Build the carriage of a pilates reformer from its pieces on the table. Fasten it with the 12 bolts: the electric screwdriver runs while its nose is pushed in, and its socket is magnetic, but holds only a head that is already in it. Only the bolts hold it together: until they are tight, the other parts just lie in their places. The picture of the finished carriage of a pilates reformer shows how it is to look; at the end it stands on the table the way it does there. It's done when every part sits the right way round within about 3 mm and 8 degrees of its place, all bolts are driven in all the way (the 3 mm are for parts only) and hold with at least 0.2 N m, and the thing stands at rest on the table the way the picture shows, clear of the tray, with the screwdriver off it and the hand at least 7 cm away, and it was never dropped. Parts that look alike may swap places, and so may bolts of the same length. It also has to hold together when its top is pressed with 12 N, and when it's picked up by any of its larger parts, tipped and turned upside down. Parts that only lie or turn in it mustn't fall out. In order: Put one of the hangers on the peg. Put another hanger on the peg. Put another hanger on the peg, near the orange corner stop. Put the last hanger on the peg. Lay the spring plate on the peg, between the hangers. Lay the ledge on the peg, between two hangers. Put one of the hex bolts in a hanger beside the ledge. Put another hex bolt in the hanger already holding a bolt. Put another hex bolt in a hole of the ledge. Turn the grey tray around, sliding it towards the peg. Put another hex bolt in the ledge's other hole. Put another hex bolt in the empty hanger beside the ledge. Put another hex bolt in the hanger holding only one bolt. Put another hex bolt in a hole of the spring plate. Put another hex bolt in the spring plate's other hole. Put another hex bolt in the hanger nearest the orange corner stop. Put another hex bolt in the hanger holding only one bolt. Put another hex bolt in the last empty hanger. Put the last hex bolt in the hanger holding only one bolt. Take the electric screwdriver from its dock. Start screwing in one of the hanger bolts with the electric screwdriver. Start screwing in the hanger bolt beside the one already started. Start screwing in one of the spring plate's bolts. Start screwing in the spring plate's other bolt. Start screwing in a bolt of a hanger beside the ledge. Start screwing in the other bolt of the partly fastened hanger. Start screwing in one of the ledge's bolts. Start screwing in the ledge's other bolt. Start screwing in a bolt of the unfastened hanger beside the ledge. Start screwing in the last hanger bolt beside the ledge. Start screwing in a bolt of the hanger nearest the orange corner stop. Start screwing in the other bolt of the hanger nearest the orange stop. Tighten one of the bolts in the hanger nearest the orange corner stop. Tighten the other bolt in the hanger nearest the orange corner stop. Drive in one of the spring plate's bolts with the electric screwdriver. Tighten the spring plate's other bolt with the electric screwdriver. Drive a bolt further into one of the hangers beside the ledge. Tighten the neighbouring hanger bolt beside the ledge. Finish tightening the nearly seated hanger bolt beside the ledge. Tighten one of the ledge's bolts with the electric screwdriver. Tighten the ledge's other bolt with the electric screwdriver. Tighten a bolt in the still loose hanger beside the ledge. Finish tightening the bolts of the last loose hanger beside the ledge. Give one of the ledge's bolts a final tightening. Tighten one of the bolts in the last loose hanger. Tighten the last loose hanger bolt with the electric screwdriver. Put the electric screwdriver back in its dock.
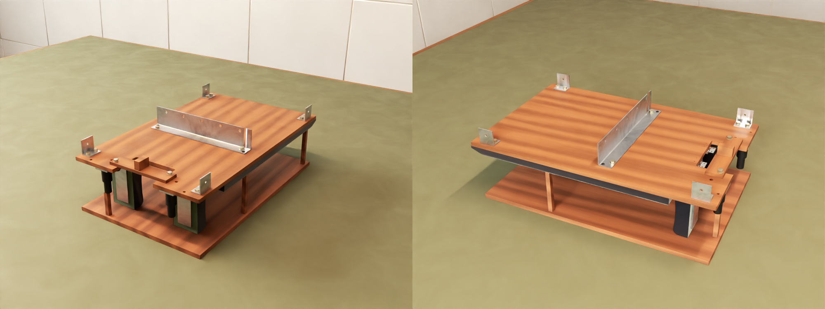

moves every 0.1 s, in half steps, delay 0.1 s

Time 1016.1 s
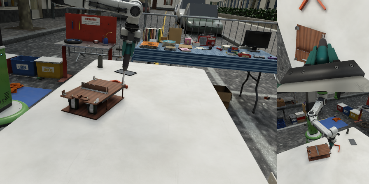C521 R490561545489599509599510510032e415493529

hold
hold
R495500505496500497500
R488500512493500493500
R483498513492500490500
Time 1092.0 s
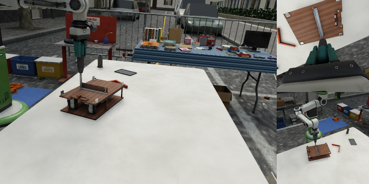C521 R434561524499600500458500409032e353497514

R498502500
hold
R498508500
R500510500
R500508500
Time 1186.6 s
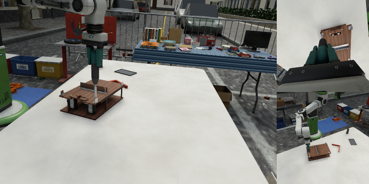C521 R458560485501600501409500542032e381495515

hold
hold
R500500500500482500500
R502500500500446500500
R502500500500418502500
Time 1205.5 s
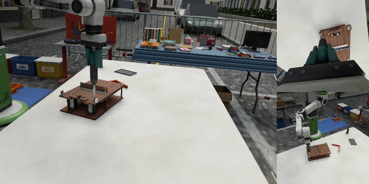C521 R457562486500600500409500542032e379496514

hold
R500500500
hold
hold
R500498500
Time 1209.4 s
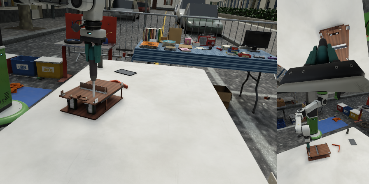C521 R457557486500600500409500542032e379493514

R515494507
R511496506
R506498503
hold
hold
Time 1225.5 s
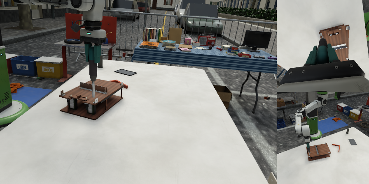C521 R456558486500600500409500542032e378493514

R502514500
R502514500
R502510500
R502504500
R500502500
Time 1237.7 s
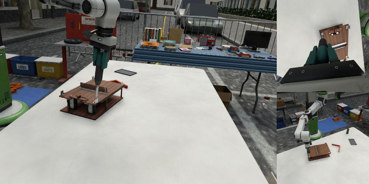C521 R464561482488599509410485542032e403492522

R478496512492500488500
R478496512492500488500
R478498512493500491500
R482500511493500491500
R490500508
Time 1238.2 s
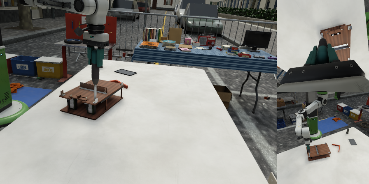C521 R459560485499600501409499542032e384495515

R495498503
R500494500
R500492500
hold
hold
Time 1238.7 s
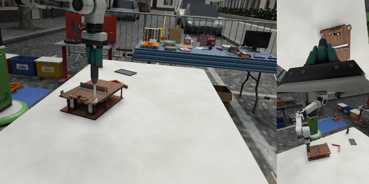C521 R458560485500600500409500542032e381495514

R502496498
R505496497
hold
R500498500
R500500500
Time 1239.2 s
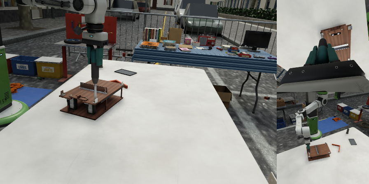C521 R458560485500600500409500542032e381495515

R500502500
hold
R498500500
R498498500
hold
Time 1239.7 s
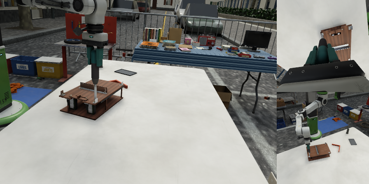C521 R458560485501600500409501542032e381495515

hold
hold
hold
hold
R500498500500496500500
R498498502500464500500
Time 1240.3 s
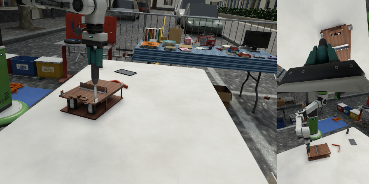C521 R458560485500600500409500542032e381495515

R498498502500428500500
R498498500500412500500
R500498498500416500500
R502500500500478500500
R502500500500550502500
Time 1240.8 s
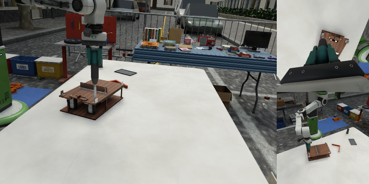C521 R458560485501600500401501485032e381494514

R502500502500584500500
R500498502500588500500
R497496504500558500500
R499494504500526500500
R498492502500538500500
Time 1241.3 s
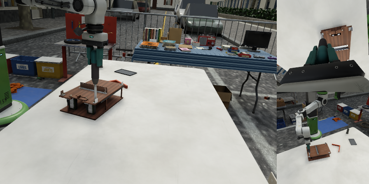C521 R458560485501600500409501541032e381495514

R498494500502566500500
R498498500502554500500
R500502500500518500500
R500500498498468500500
R500498498500432500500
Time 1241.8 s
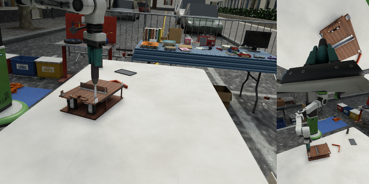C521 R458560485500600500429500570032e381495514

R502496500500446500500
R502494500500482500500
R502494502500530500500e502506502
R500496502500568500500
R500500502500554500500
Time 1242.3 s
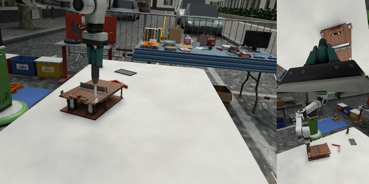C521 R459560485500600500411500546032e381495515

R498502500500518500500
R498500500500470500500
R498498500500434500500
R498498500500446500500
R500498500500478500500
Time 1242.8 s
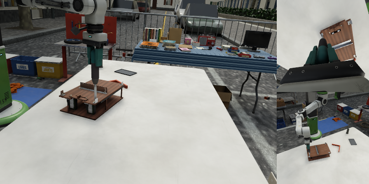C521 R458560485501600500414501551032e381495515

hold
hold
hold
hold
R498498500500498500500
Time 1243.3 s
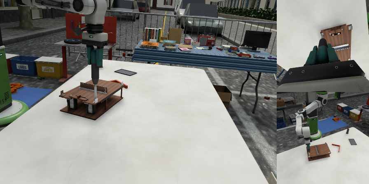C521 R458560485501600500409501542032e381495515

R498500500500472500500
R500500498500436500500
R500500500500414502500
R502500500500410502500
R500500502500462502500
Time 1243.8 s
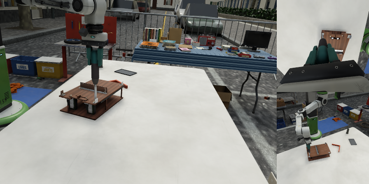C521 R459561485501600500401501512032e381494515

R498500502500536500500
R495500503502580500500
R495500503502592502500
R498498502502566502500
R498496500502528502500
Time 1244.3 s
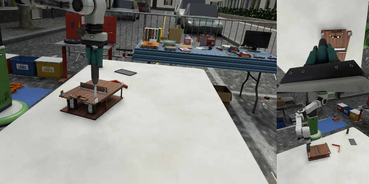C521 R458560485501600500405501531032e381494514

R498494498502534502500
R500496500500564500500
R502496502498558500500
R502500502
R502500502500478500500e500508502
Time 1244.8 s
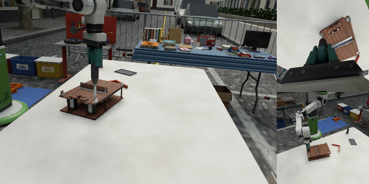C521 R458560485500600500427500569032e381495515

R498500500500438500500
R498498500500442500500
R498494500500474500500
R498494500500520500500
R498494500500562500500
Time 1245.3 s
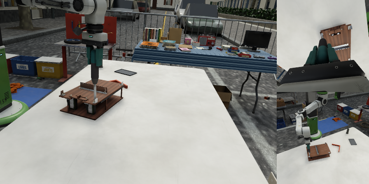C521 R458560485500600500410500543032e381495515

R500498500500560500500
R502502502
R502502502500478498500
R500500500500436498500
R500500498500440500500
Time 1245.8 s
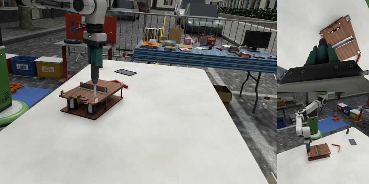C521 R458560486500600500424500565032e381495515

hold
hold
R498500502500500500500
hold
hold
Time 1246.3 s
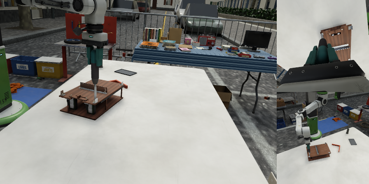C521 R458560485501600500409501542032e381495515

R500500500
hold
hold
hold
hold
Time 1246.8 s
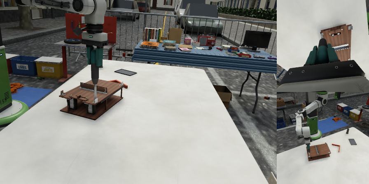C521 R458560485501600500409501542032e381495515

hold
hold
hold
hold
hold
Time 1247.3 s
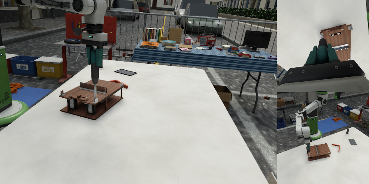C521 R458560485501600500409501542032e381495515

hold
hold
hold
hold
hold
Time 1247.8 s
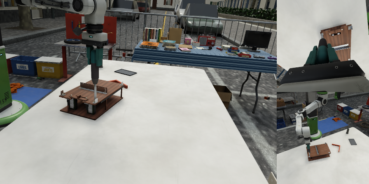C521 R458560485501600500409501542032e381495515

hold
hold
hold
hold
hold
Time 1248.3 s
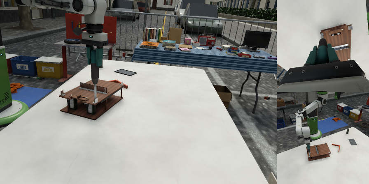C521 R458560485501600500409501542032e381495515

hold
hold
hold
R498496500
R498492500
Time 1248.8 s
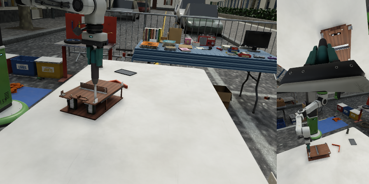C521 R458560485501600500409501542032e381495515

R498486502
R500478502
R500476502
R500480502
R501486504
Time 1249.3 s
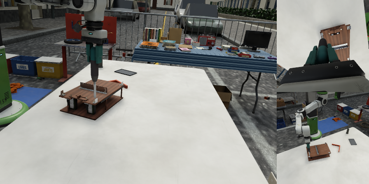C521 R458557486500600500409501542032e380493514

R505490507
R508496510
R508498510
hold
hold
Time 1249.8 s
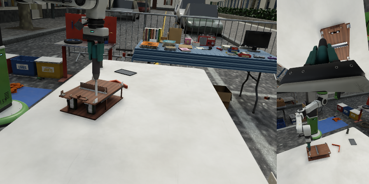C521 R459556487500600500409501542032e381493514

hold
hold
hold
hold
hold
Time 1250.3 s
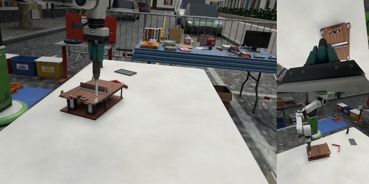C521 R459556487500600500409501542032e381493514

hold
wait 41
R495498493
R492500486502500502500
R494506489
R498512498500500500500
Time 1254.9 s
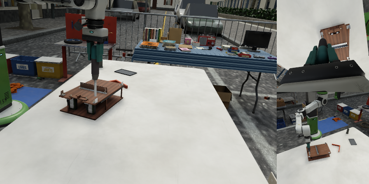C521 R458556486500600500409500542032e381493514

R500514500
R502514498
R502510498
R500506500
hold
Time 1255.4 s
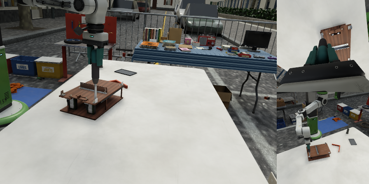C521 R459560485500600500409500542032e382494515

R500500500
R500500500
R498500502
hold
hold
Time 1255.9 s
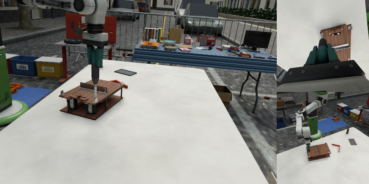C521 R459560485500600500409500542032e382495515

hold
hold
hold
hold
hold
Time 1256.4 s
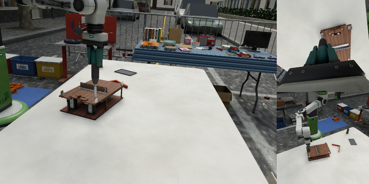C521 R459560485500600500409500542032e381495515

hold
R500500500500486500500
R498500500500450500500
R498500500500420500500
R500500498500408500500
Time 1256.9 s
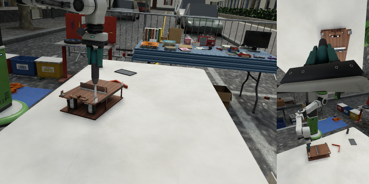C521 R458560485500600500404500527032e381494515

R501500496500436500500
R502500498500508500500
R502498500500568500500
R502498502500590502500
R500498502500578500500
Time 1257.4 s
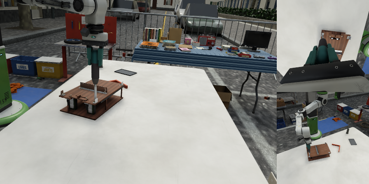C521 R459560485500600500401500516032e382494515

R500496502500542500500
R498494502500526500500
R498492502500552500500e498508502
R498494500500566500500
R500500498500540500500
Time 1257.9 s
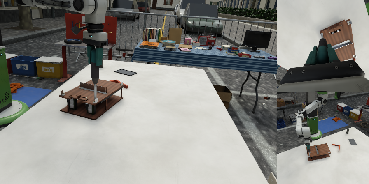C521 R458560485500600500422500563032e381495515

R500504498500498500500
R500500498500450500500
R500498500500434500500
R500496500500458500500
R500494502500502500500
